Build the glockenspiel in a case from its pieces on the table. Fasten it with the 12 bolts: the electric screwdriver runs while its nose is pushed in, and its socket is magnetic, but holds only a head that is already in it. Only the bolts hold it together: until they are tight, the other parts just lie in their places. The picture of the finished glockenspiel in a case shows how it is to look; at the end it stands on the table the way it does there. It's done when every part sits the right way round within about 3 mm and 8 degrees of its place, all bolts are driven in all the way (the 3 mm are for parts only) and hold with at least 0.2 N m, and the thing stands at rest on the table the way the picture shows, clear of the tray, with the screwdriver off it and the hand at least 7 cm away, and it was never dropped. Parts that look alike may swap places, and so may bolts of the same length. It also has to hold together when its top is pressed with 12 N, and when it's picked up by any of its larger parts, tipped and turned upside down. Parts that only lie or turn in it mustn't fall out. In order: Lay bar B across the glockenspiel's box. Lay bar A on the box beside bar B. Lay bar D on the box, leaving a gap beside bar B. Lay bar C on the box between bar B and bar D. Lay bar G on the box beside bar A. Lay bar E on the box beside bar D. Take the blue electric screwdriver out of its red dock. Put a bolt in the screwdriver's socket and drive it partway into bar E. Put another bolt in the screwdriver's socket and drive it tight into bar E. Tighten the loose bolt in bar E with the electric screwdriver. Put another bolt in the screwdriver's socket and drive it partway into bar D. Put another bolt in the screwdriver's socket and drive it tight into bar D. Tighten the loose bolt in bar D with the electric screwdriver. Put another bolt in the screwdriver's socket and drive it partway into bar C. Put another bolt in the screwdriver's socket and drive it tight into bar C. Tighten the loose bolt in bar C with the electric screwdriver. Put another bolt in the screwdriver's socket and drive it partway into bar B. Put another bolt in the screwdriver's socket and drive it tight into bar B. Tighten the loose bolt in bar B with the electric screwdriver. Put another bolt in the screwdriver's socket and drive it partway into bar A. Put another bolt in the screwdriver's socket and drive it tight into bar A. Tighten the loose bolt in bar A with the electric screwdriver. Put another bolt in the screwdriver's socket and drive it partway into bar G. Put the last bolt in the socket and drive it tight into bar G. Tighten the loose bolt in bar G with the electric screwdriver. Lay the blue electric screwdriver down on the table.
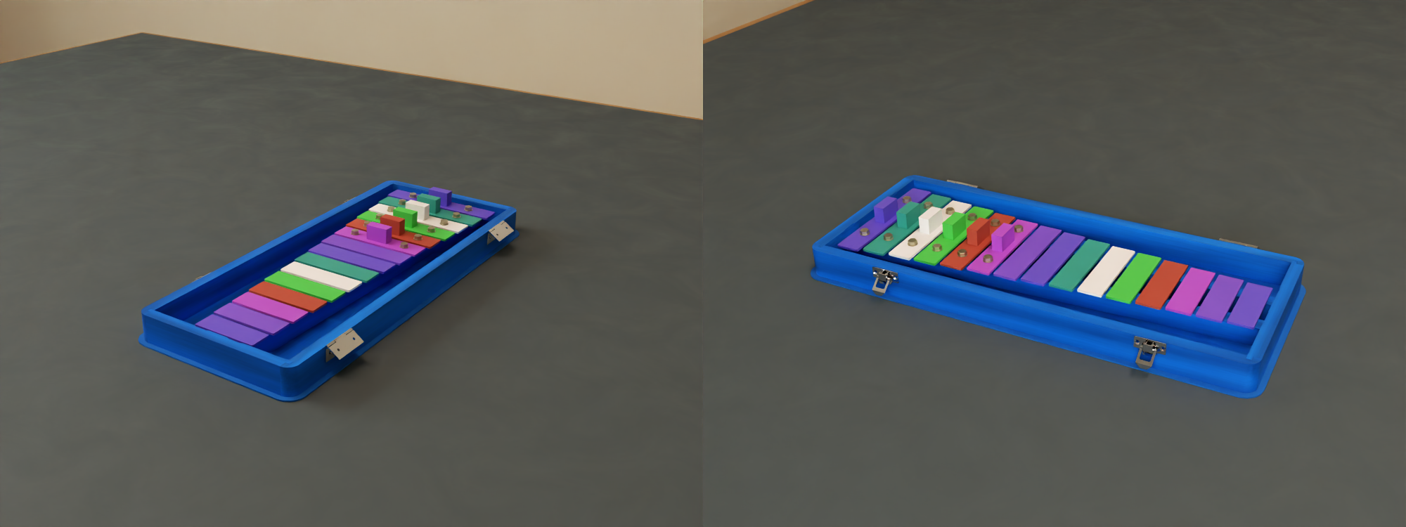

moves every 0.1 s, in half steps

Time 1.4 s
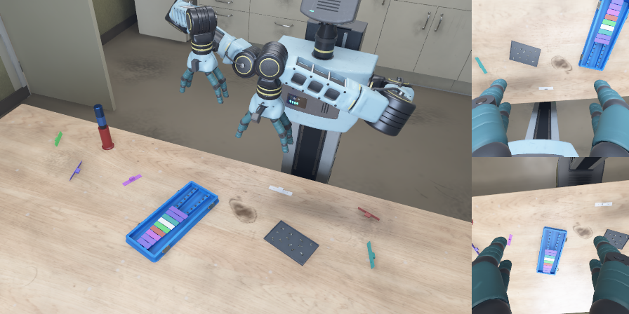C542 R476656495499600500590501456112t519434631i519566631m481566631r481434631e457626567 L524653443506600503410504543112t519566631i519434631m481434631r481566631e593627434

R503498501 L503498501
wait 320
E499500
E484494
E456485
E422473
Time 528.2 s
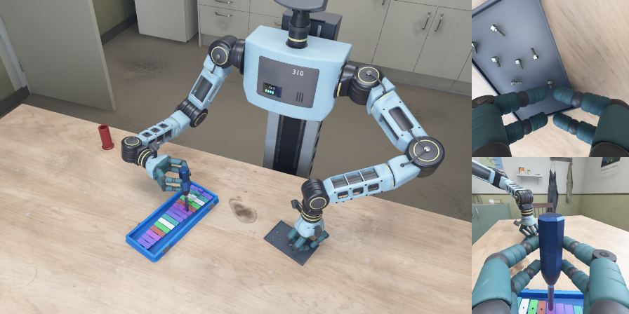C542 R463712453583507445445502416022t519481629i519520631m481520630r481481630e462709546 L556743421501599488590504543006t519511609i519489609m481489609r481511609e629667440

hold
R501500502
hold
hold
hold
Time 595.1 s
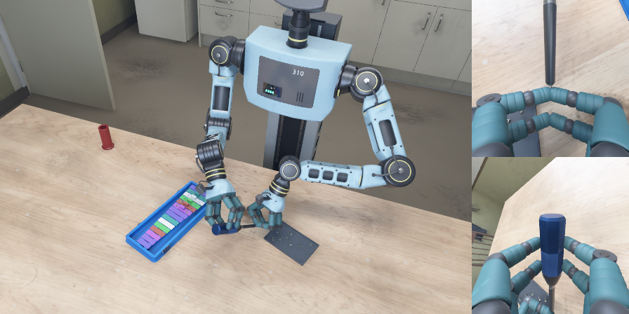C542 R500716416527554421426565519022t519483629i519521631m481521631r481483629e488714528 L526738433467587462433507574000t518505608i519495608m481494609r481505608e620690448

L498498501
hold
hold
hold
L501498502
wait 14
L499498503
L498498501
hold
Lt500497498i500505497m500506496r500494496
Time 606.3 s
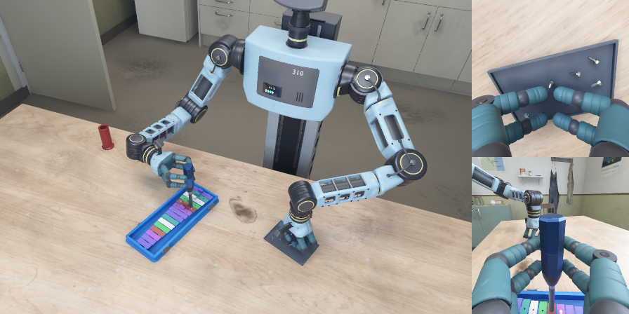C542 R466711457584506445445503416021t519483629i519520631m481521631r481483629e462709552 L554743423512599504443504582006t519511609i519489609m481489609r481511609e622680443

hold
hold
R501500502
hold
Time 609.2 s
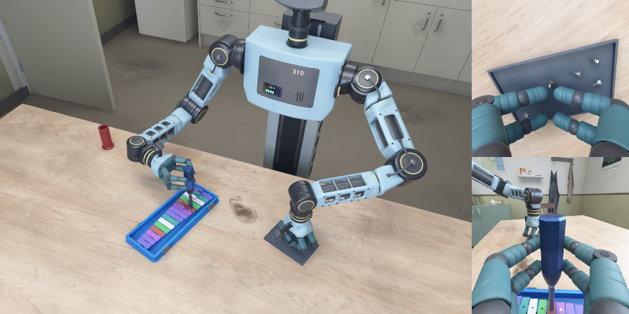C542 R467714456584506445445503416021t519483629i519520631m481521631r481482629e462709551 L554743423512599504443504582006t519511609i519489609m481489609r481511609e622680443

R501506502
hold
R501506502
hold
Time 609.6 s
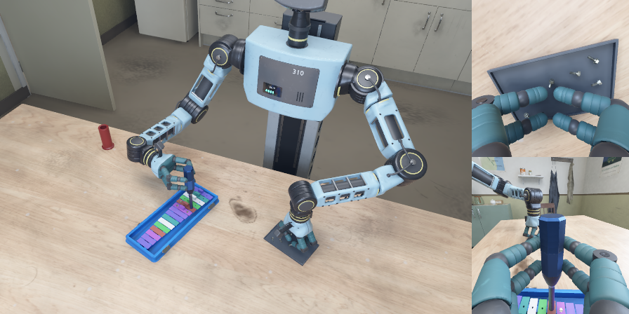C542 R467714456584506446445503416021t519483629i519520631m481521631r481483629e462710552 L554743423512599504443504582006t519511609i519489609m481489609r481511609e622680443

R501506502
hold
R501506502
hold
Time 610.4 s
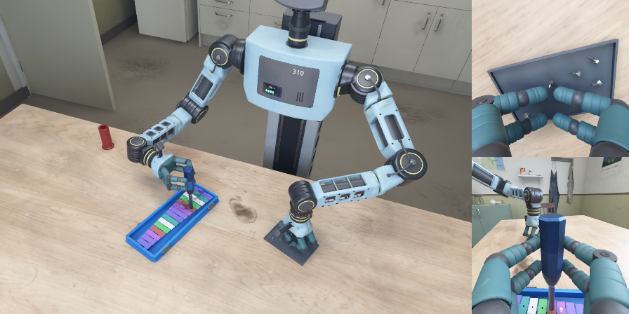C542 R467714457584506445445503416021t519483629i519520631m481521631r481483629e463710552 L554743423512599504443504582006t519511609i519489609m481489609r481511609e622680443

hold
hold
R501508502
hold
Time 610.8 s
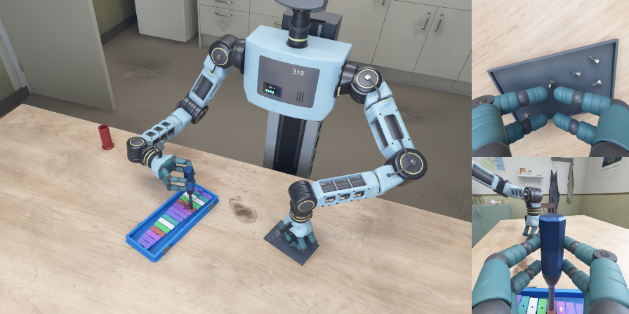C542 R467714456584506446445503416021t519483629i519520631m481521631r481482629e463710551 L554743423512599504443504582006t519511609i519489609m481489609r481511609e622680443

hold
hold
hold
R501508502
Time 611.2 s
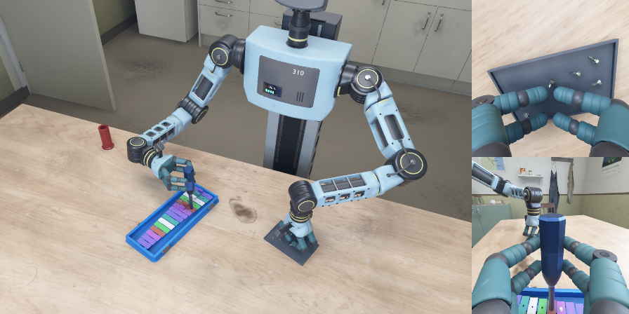C542 R467714456584506446445503416021t519483629i519520631m481521631r481483629e463710551 L554743423512599504443504582006t519511609i519489609m481489609r481511609e622680443

hold
hold
hold
hold
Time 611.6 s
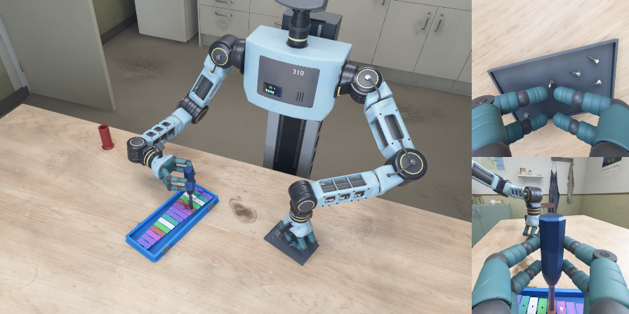C542 R467715457584506446445502416021t519483629i519520631m481521631r481483629e463710551 L554743423512599504443504582006t519511609i519489609m481489609r481511609e622680443

hold
hold
hold
hold
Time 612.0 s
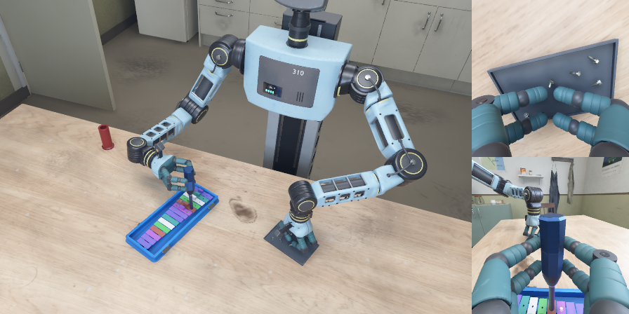C542 R467715457584506446445502416022t519483628i519521631m481521631r481483629e463710551 L554743423512599504443504582006t519511609i519489609m481489609r481511609e622680443

hold
hold
hold
hold
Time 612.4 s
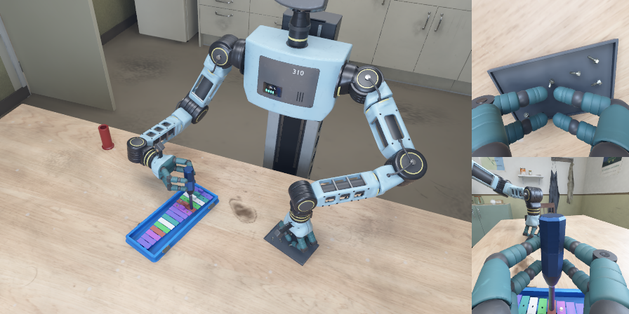C542 R467715457584506446445502416022t519483628i519521631m481521631r481483629e463710551 L554743423512599504443504582006t519511609i519489609m481489609r481511609e622680443

hold
Re513506490
hold
hold
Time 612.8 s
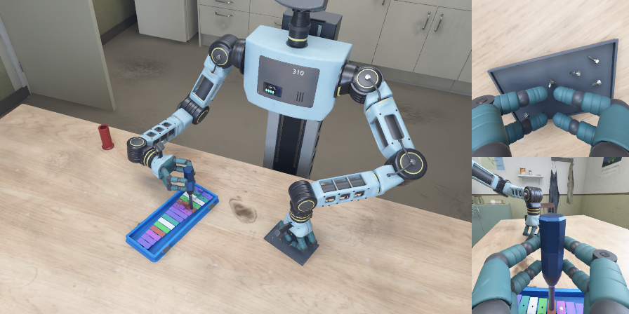C542 R467715457584506445445502416022t519483628i519521631m481521631r481483629e464710551 L554743423512599504443504582006t519511609i519489609m481489609r481511609e622680443

hold
hold
hold
hold
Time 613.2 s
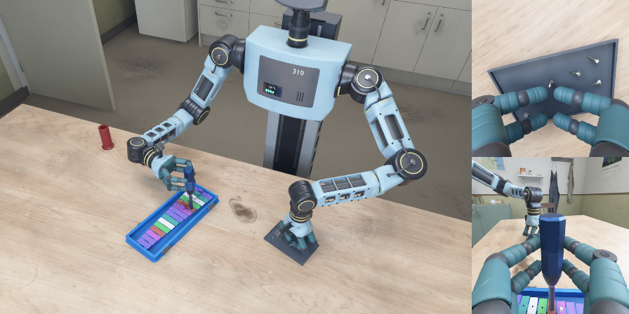C542 R467715457584506446445502416022t519483628i519521631m481521631r481483629e464710550 L554743423512599504443504582006t519511609i519489609m481489609r481511609e622680443

hold
hold
hold
hold
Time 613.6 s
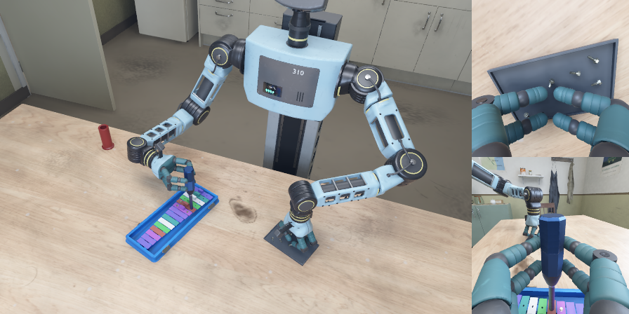C542 R467715457584506446445502416022t519483628i519521631m481521631r481483629e464710550 L554743423512599504443504582006t519511609i519489609m481489609r481511609e622680443

hold
hold
hold
R500504500
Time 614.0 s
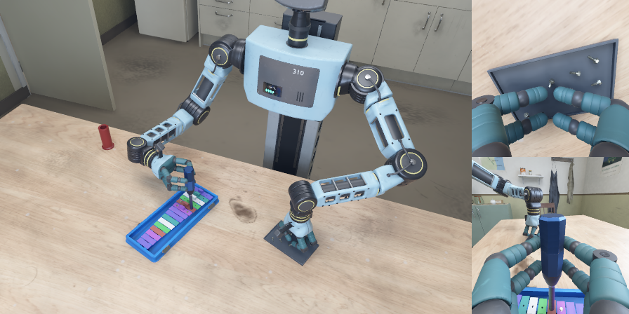C542 R467715457584506446445502416022t519483628i519521631m481521631r481483629e464710550 L554743423512599504443504582006t519511609i519489609m481489609r481511609e622680443

R500496500
R497486503
R489474509
R476468520
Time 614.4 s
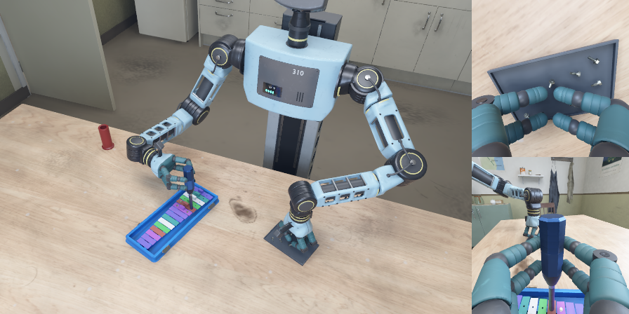C542 R466713457584506446445503416021t519483629i519520631m481521631r481483629e464710551 L554743423512599504443504582006t519511609i519489609m481489609r481511609e622680443

R457466535498500501500
R450480545
R458498537
R471510524
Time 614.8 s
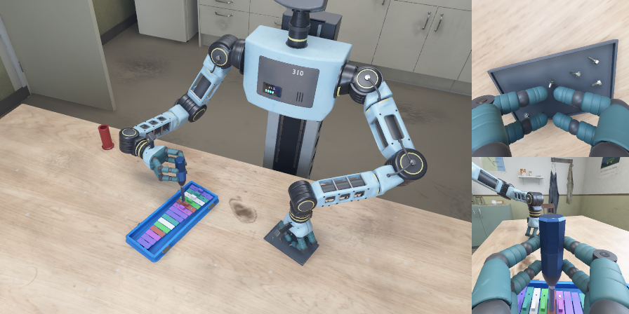C542 R459710462583506445445502416022t519483629i519520631m481521631r481482629e461708553 L554742423512599504443504582006t519511609i519489609m481489609r481511609e622680443

hold
hold
hold
hold
hold
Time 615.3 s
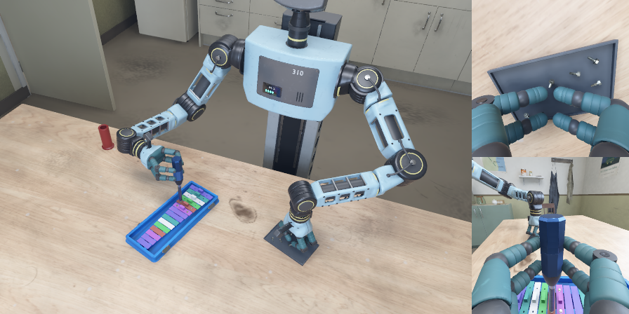C542 R457711464584506445445502416022t519483629i519520631m481521631r481482629e460708554 L554743423512599504443504582006t519511609i519489609m481489609r481511609e622680443

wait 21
R503500501
hold
R503502503
R503504503
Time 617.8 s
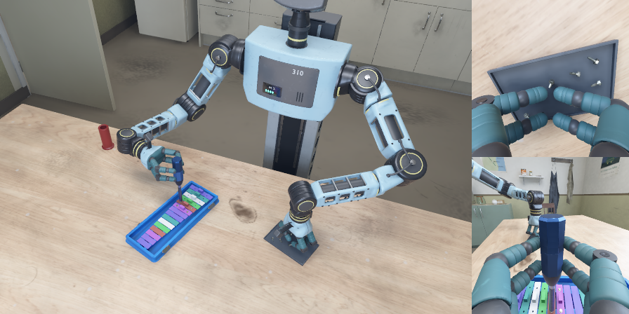C542 R457712464584506445445502416022t519483629i519520631m481521631r481482629e460708554 L554743423512599504443504582006t519511609i519489609m481489609r481511609e622680443

R503504503
R503504501
R503504501
R501504502
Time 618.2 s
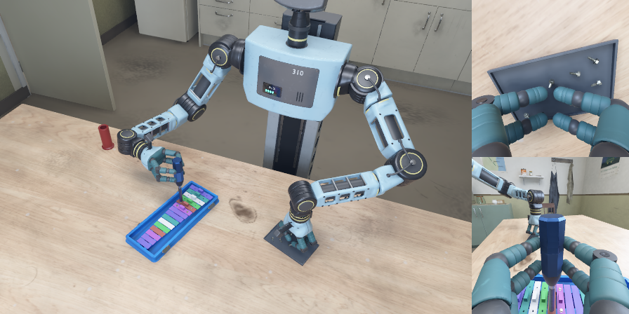C542 R457712464584506445445502416022t519482629i519520631m481521631r481482629e461708554 L554743423512599504443504582006t519511609i519489609m481489609r481511609e622680443

R501506502
R501508502
R501508502
R501508502
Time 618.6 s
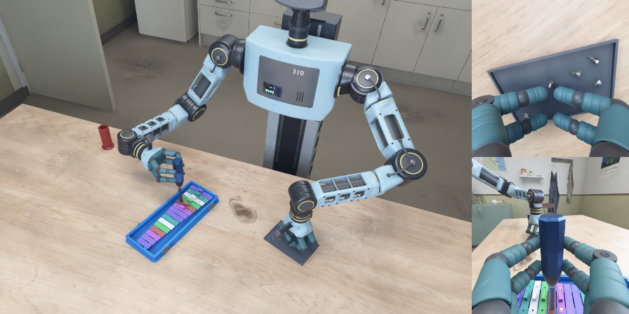C542 R457713464584506445445502416022t519482629i519520631m481521631r481482629e461708554 L554743423512599504443504582006t519511609i519489609m481489609r481511609e622680443

R501508502
R503508501
hold
hold
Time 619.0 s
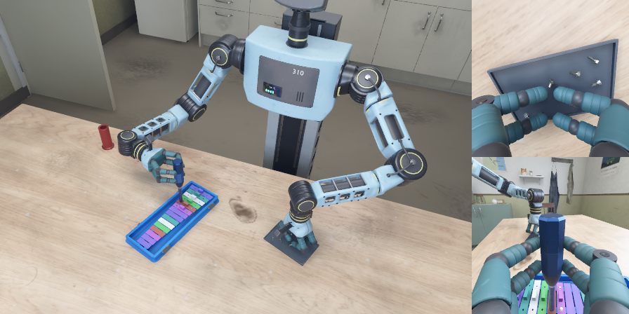C542 R457714464584506445445502416022t519482629i519520631m481521631r481482629e461708553 L554743423512599504443504582006t519511609i519489609m481489609r481511609e622680443

R501506502
R501508502
hold
hold
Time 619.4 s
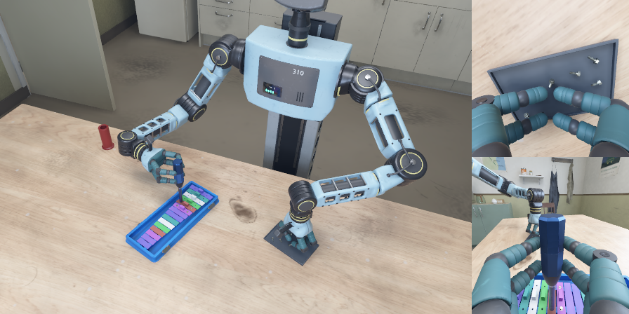C542 R457714464584506445445502416022t519482629i519520631m481521631r481482629e461708553 L554743423512599504443504582006t519511609i519489609m481489609r481511609e622680443

R501508502
hold
hold
R500508500
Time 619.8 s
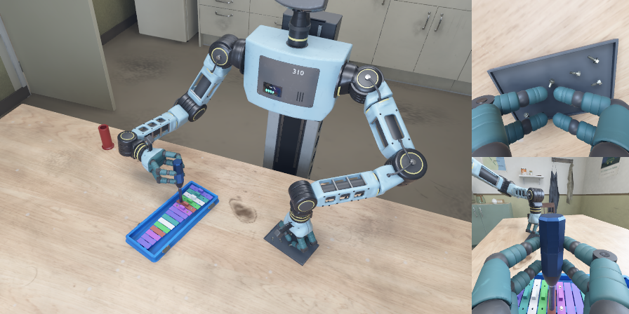C542 R457714464584506445445502416022t519482629i519520631m481521631r481482629e461708553 L554743423512599504443504582006t519511609i519489609m481489609r481511609e622680443

hold
R503510501
hold
hold
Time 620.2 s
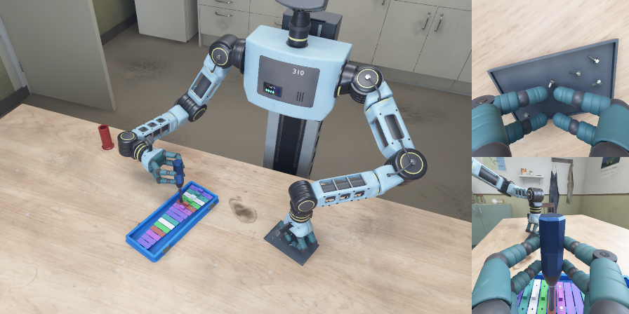C542 R457714464584506445445502416022t519482629i519520631m481521631r481482629e461708553 L554743423512599504443504582006t519511609i519489609m481489609r481511609e622680443

hold
hold
hold
hold
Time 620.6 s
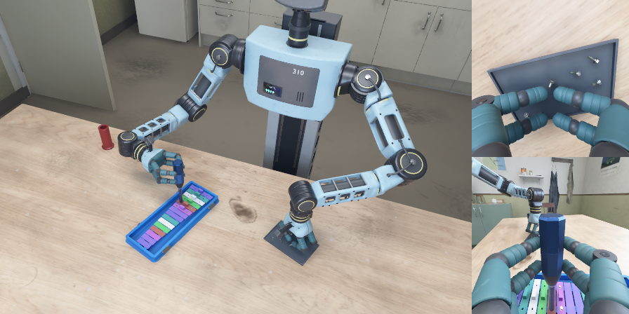C542 R457715464584506445445502416022t519482629i519520631m481521631r481482629e461709553 L554743423512599504443504582006t519511609i519489609m481489609r481511609e622680443

R501508502
hold
hold
hold
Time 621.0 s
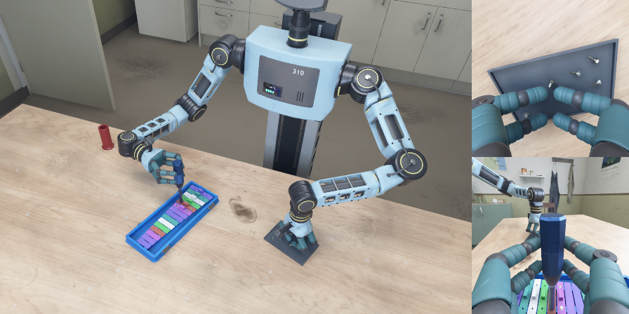C542 R457715464584506446446502416022t519483628i519521631m481521631r481483629e461708553 L554743423512599504443504582006t519511609i519489609m481489609r481511609e622680443

hold
hold
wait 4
Re507506492
hold
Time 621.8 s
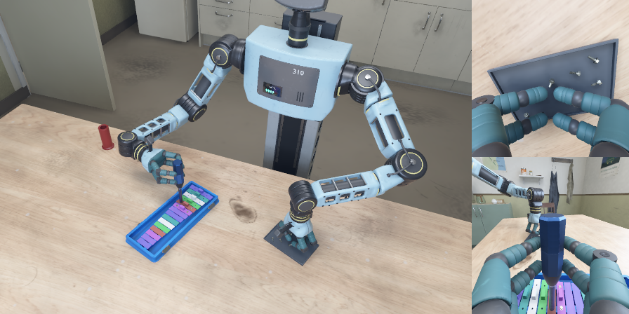C542 R457715464584506445445502416022t519483628i519521631m481521631r481483629e461709553 L554743423512599504443504582006t519511609i519489609m481489609r481511609e622680443

hold
hold
hold
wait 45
R501504502 L500502500500502500500
